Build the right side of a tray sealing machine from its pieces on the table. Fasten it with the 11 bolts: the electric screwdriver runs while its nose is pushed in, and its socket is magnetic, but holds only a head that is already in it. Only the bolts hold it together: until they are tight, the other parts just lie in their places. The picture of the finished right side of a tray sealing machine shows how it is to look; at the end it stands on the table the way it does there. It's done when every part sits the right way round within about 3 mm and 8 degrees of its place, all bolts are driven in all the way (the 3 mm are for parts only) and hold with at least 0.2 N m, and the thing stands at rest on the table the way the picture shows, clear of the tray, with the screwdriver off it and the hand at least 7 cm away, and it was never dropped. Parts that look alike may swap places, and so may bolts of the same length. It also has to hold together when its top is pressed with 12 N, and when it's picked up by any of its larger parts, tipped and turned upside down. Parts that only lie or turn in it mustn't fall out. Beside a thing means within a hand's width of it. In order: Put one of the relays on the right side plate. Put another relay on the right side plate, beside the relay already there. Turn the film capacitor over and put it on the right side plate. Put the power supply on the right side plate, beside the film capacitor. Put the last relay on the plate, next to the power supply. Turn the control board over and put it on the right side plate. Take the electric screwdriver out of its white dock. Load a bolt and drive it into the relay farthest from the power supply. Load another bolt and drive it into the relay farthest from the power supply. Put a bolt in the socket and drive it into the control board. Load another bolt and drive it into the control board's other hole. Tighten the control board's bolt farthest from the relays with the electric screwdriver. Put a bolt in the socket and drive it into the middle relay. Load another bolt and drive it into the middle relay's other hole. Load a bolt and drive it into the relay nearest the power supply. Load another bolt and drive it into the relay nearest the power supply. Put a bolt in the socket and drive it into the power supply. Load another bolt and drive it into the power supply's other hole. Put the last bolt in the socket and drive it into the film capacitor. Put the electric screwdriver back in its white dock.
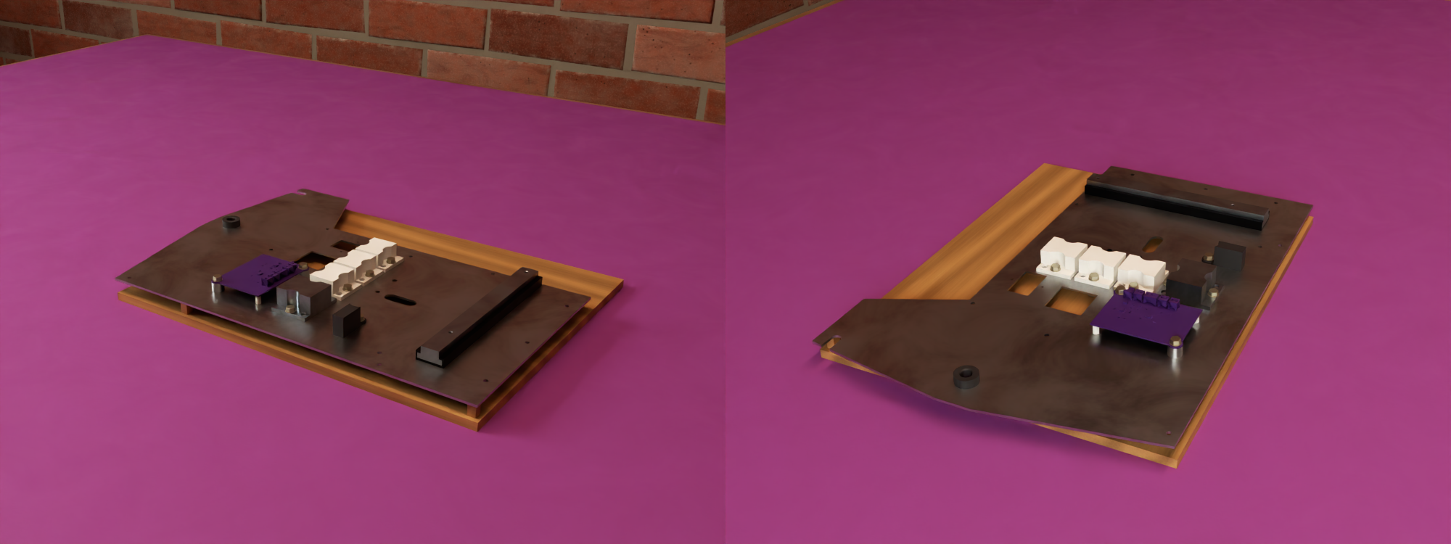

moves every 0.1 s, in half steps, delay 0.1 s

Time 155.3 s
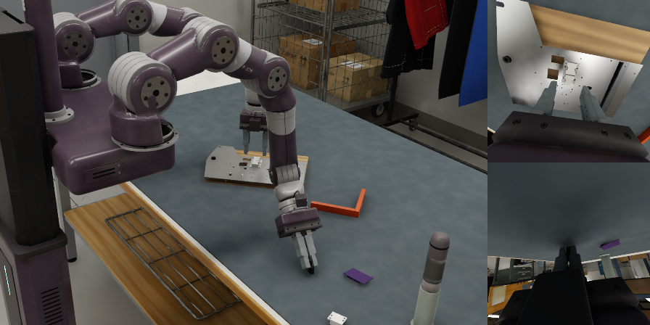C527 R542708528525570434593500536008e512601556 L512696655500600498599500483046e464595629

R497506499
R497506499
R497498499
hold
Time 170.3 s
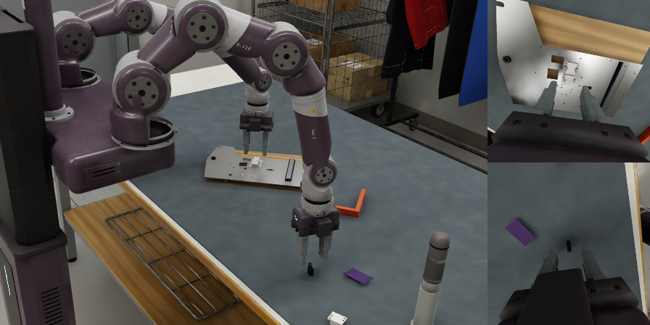C527 R542701527500600500407500464046e518578524 L512696654500600498599500483046e465595629

R498512501500502500500
R497524503500502500493
R497526503501502497500
R496522502501502497493
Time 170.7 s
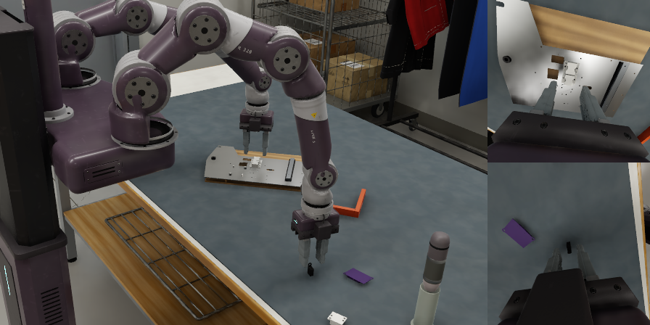C527 R543704527500600500406500465032e519581524 L512696654500600499599500483046e464595629

R497518499500502500500
R497516499500500500493
R497514499
R500510500
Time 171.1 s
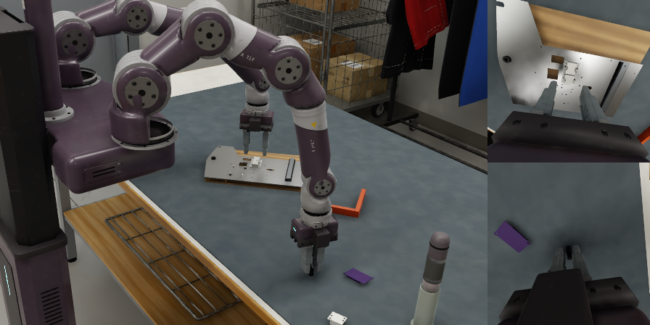C527 R542709527501600500406500466018e520586524 L512696654500600499599500483046e464595629

R498504501
hold
hold
R497498499500500500493
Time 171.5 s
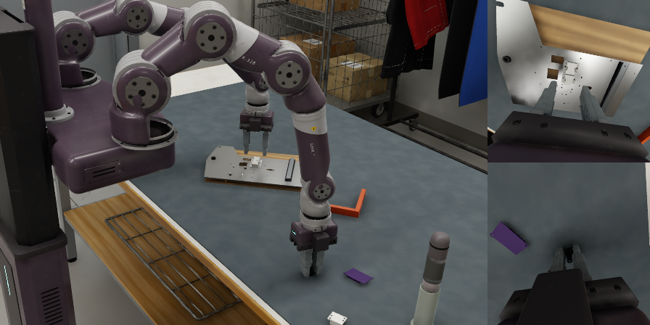C527 R542710527501600500406501466018e520587524 L512696654500600498599500483046e465595629

hold
R500498500500500500496
hold
R498498501500500500497
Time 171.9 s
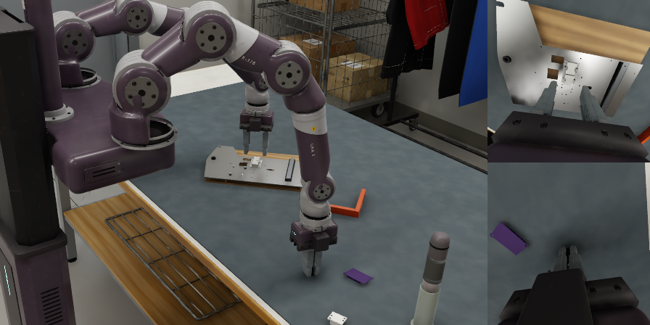C527 R542710527500600500406500466008e520587524 L512696654500600498599500483046e465595629

hold
hold
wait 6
R497494499
R498482501
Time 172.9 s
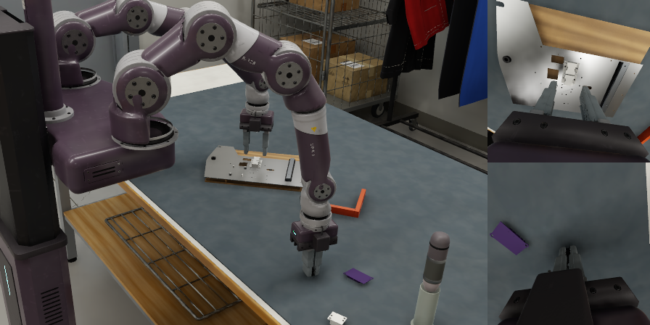C527 R542710527500600500406500466008e520587524 L512696654500600498599500483046e465595629

R498470501500502500500
R496464502500510500500
R496464502500522500500
R497478499500534500500
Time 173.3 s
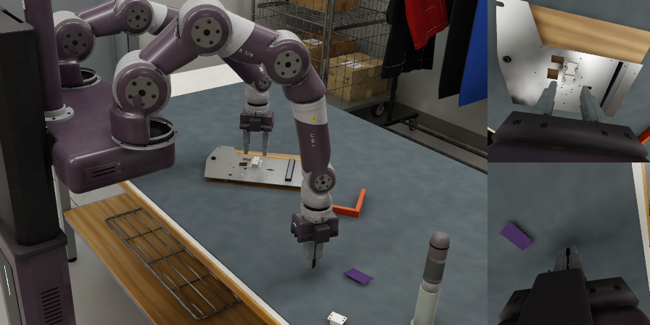C527 R542703528501600500403501474008e519580524 L512696654500600498599500483046e465595629

R497492497500542500500
R498498496500544500500
R497500499500540500500e494506501
R497510499500530500500
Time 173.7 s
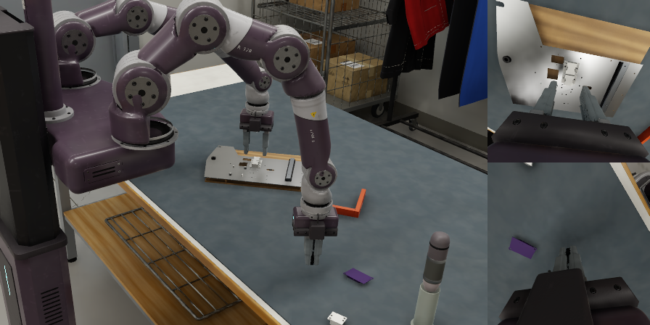C527 R542703527501600500400501502008e519579524 L512696654500600498599500483046e465595629

R497522499500522500500
R498526501500512500500
R498522501
R500510500
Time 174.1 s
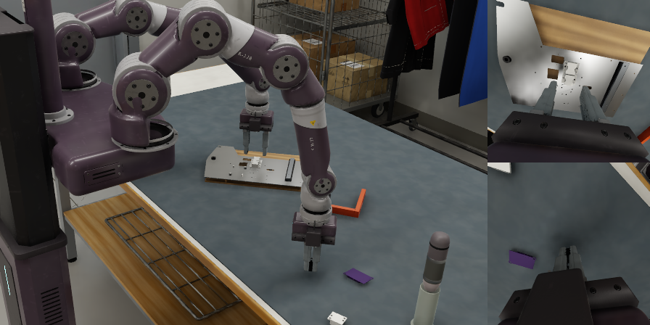C527 R542708527500600500401500516008e519585524 L512696654500600499599500483046e464595629

hold
hold
hold
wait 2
R497502499
